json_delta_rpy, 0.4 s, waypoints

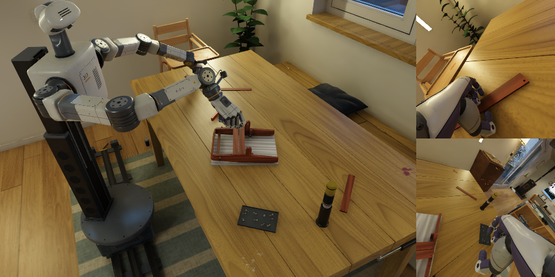R 742 -169 291, 0 -1 -100, 87 -50 0, 24, tips 17 19 106, 17 74 107, 7 43 75, -10 40 66, -21 39 59. L 461 775 -5, 0 0 -100, -21 -98 0, 24, tips 16 -20 106, 16 -74 107, 6 -43 74, -10 -40 66, -22 -40 59. Base. Camera 813 -1149 1037, -13 77 -63, 99 11 -7

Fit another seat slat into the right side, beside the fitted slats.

{"right": {"position": {"x": 0.1, "y": 0.5, "z": 0.0}, "middle": {"middle_x": 0.0, "middle_y": 0.0, "middle_z": 0.1}, "ring": {"ring_x": 0.0, "ring_y": 0.1, "ring_z": 0.0}, "little": {"little_x": 0.1, "little_y": 0.6, "little_z": -0.6}}, "left": {"position": {"x": -0.4, "y": -0.1, "z": -2.5}, "rotation": {"roll": 0.0, "pitch": 0.2, "yaw": -0.4}, "grip": 0.22, "thumb": {"thumb_x": 0.7, "thumb_y": -3.6, "thumb_z": 0.1}, "index": {"index_x": 0.4, "index_y": 3.2, "index_z": 0.9}, "middle": {"middle_x": 0.0, "middle_y": 0.1, "middle_z": -0.1}, "ring": {"ring_x": 0.0, "ring_y": 0.1, "ring_z": 0.0}, "little": {"little_x": 0.1, "little_y": 0.2, "little_z": 0.1}}, "base": {"forward": 0.2, "left": -0.5, "turn_left": 0.0}}
